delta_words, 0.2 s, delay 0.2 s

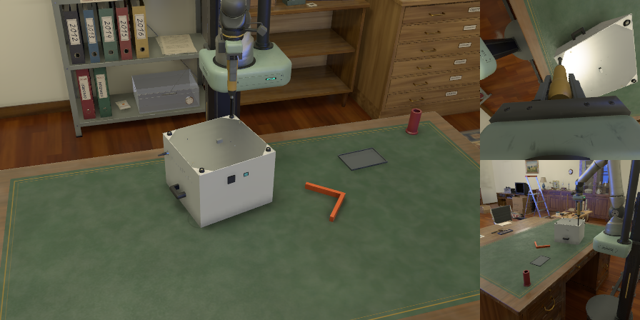R -9 717 1500, -1 100 1, 11 1 -99, 34. Base. Camera 1065, 1 57 82, 100 -2 0

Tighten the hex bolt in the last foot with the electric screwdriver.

R right 1 down 5 tipaway 0 close 10 B500500500
